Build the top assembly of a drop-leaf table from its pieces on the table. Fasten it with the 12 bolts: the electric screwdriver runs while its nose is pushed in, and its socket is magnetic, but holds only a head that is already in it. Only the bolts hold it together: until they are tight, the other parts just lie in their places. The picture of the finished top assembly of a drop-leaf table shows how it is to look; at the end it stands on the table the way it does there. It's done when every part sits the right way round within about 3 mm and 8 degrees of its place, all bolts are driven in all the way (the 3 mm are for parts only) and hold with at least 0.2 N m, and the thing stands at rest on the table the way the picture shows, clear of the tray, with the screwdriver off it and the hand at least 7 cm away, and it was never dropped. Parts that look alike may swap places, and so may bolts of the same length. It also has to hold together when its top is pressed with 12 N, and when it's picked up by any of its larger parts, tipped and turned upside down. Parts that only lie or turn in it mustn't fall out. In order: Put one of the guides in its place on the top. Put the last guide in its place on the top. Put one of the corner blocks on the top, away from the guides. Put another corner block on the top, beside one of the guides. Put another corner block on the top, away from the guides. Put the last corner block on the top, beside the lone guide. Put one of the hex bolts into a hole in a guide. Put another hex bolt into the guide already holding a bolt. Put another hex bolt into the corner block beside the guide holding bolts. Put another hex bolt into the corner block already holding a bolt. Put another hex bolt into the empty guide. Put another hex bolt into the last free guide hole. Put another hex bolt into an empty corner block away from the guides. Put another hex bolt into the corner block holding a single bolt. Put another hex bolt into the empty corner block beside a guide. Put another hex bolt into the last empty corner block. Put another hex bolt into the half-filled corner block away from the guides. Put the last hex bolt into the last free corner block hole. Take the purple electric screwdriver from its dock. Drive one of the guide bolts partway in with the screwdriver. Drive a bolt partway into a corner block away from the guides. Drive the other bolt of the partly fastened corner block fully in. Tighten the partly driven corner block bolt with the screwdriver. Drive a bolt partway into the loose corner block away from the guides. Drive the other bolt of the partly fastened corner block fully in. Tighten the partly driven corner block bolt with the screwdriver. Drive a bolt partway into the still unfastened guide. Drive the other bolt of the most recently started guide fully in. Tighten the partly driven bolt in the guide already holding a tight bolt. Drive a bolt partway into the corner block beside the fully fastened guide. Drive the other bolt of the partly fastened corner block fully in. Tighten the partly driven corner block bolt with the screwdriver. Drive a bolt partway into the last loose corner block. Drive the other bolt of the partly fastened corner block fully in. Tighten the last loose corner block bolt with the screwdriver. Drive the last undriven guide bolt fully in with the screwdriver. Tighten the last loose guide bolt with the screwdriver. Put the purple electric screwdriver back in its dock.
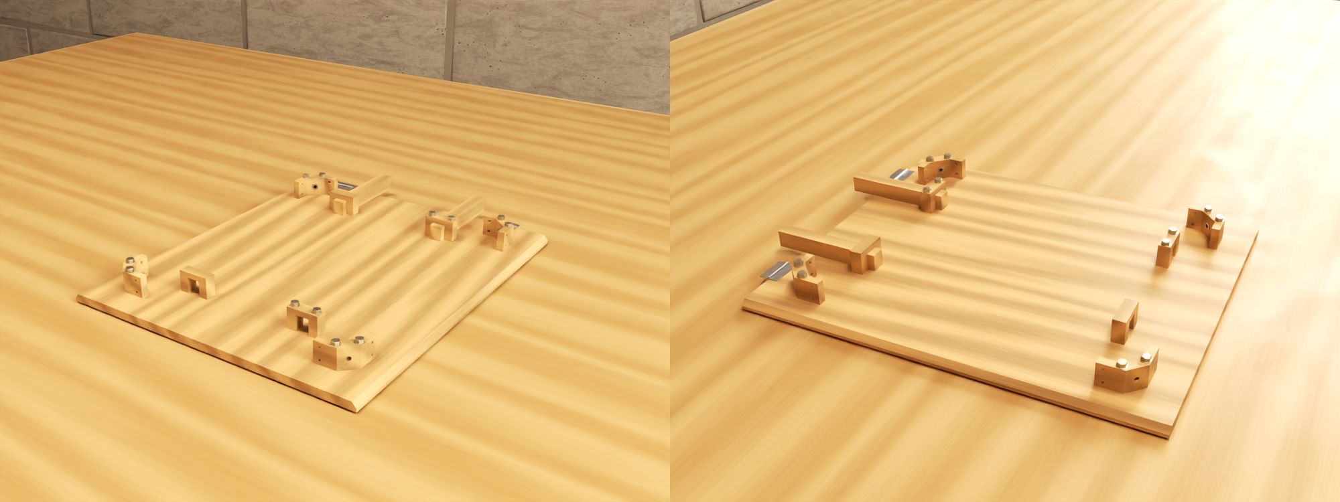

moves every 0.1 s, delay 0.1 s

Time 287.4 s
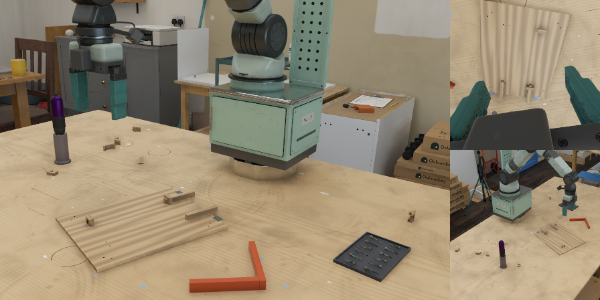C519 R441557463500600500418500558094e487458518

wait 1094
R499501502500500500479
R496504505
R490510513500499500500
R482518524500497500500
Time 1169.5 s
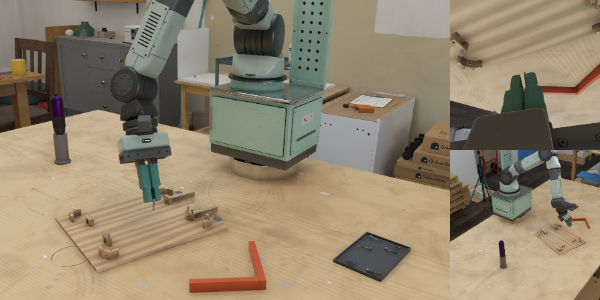C519 R465599456517588457592501539006e494477496

R472504506490528498500
R476505505491526499500
R478505504492524500500e497509495
R480506504493521501500
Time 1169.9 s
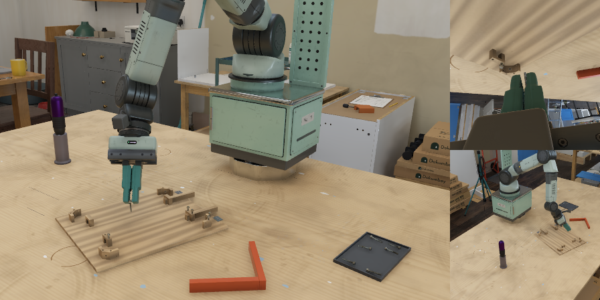C519 R454601458500581442600501501006e486478498

R483508504493520501500
R485509503493519501500
R489510502495515501500
R493509501497510501500
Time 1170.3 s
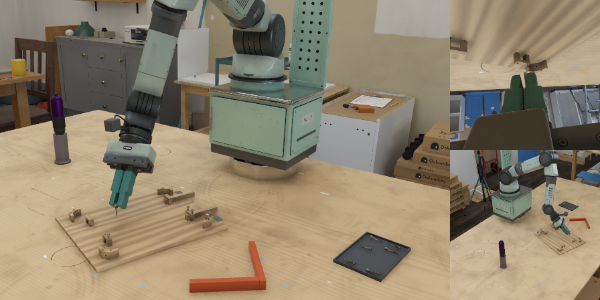C519 R447605459482575437596501474006e487483495

R497507501498506501500
hold
hold
hold
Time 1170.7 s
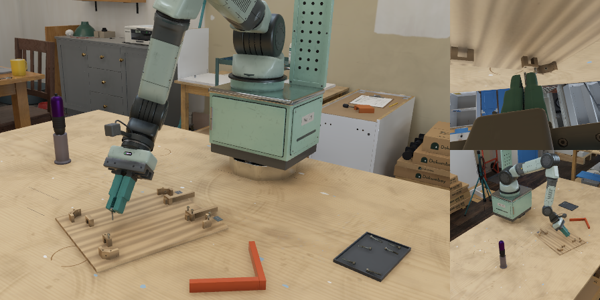C519 R446607460476574437594501467006e487487493

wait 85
R499500498
R497500493
R495502488501499501500
R494506484
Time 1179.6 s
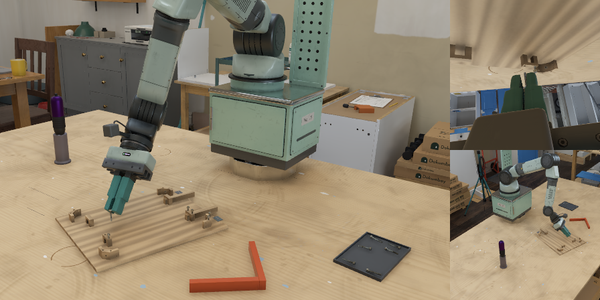C519 R445607458476574437594502467006e487487492

R495509485500499501500
R497509492
R499507498
hold
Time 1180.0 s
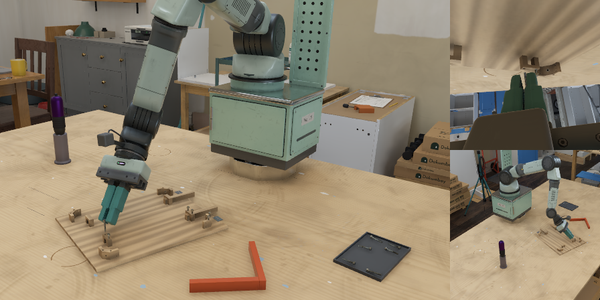C519 R443610453476574437595503468006e487491491

R500501500
hold
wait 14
R499500499501498499500
hold
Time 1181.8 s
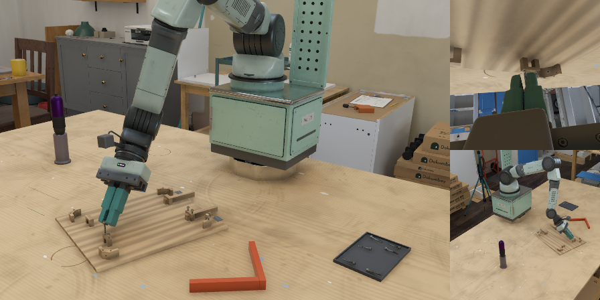C519 R443611453476574437595503468006e487492490

hold
hold
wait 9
R500501500
R500502500
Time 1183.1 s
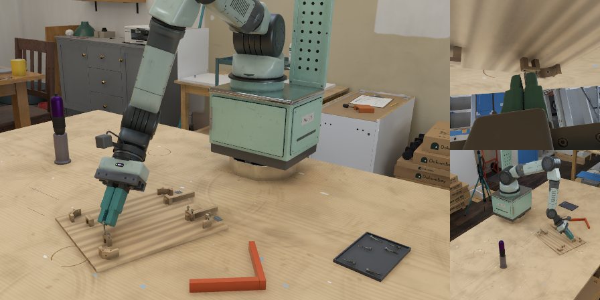C519 R443611453478574437595502469006e486491491

R500502500
R500502500
R500502500
R500502500
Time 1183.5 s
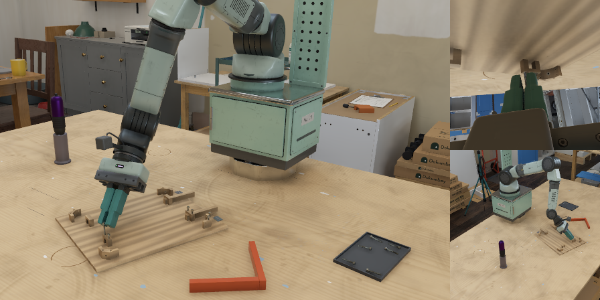C519 R443612453478574437595502470006e486492491

R500502500
R500502500
R500502500
R500502500
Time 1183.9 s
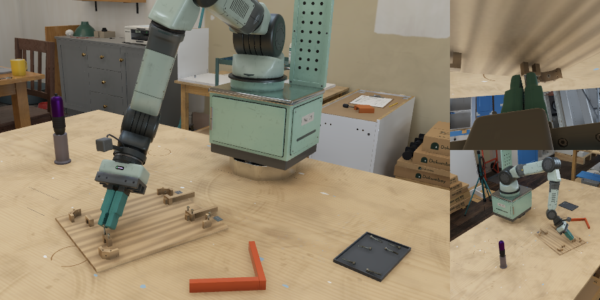C519 R443613453478574437595502470006e486493491

R500502500
R500502499
hold
R500501500
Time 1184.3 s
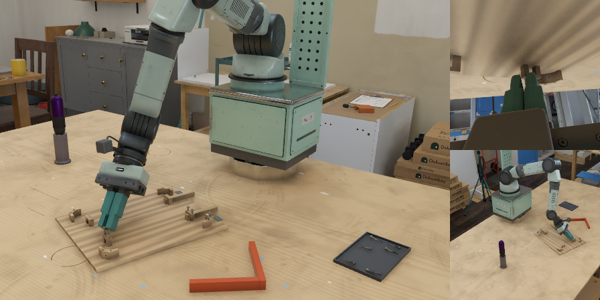C519 R443613453478574437595502470006e486494490

hold
hold
hold
hold
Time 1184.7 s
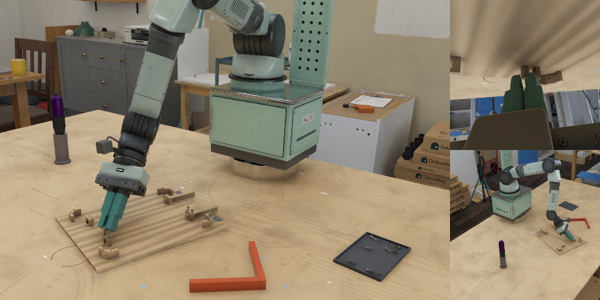C519 R443614453478574437595502469006e486494490

Re493498505
hold
hold
hold
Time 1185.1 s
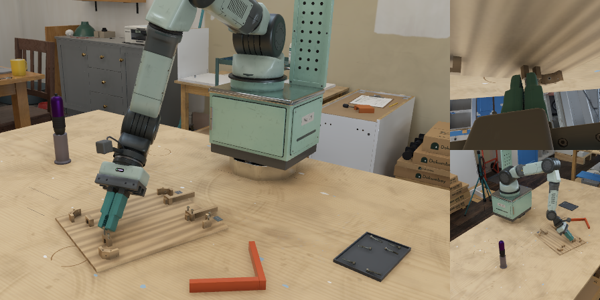C519 R443614453478574437595502469006e484493491

hold
hold
hold
hold
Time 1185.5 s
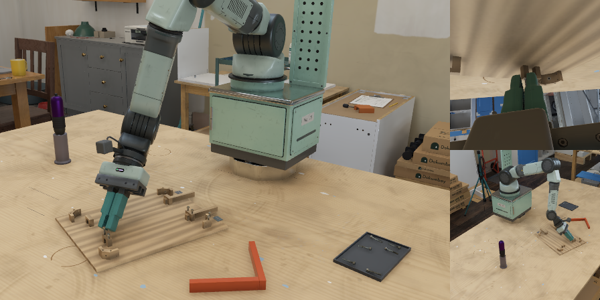C519 R443614453478574437595502469006e484493491

hold
hold
R500501500
hold
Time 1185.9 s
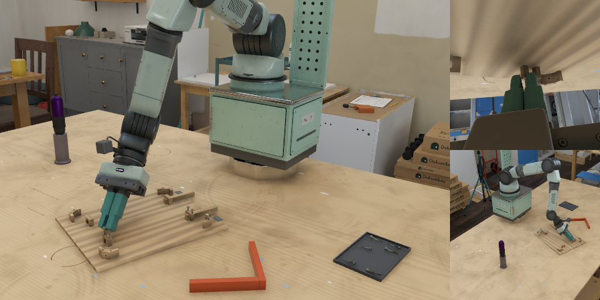C519 R443614453478574437595502469006e484493491

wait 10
R500501500
hold
R500502500500501501500
hold
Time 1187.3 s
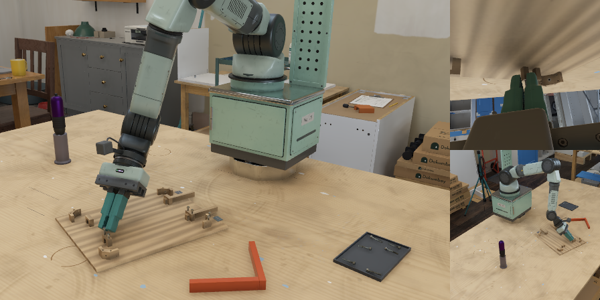C519 R443614453478574437595502469006e484494491

R501502500
R501502500499500500500
R501502500499500500514
R500501500500500500504
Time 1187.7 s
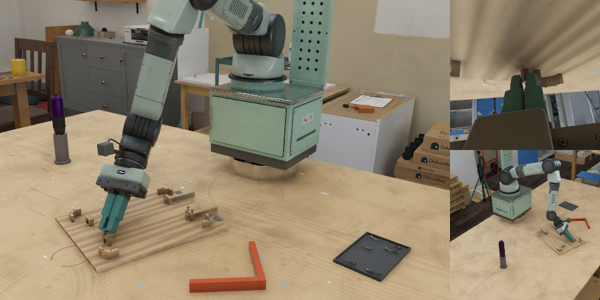C519 R443615453477574437595503469006e484495490

hold
hold
hold
hold
